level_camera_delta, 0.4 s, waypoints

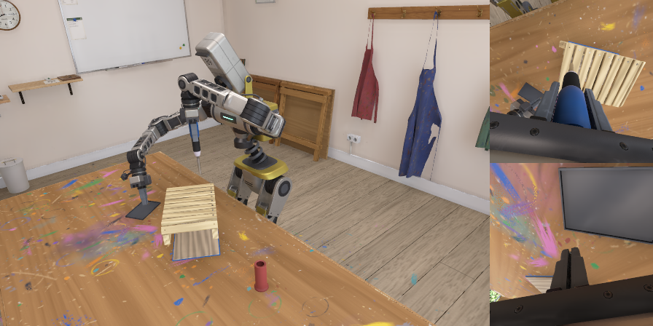R -494 796 1359, 16 90 -41, 13 40 91, 2. L -220 470 1284, 0 100 0, 13 0 -99, 36. Base. Camera 868, -3 42 91, 100 6 0

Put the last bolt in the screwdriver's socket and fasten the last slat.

R525483503468539457503 L411495526500500500490 B500500500
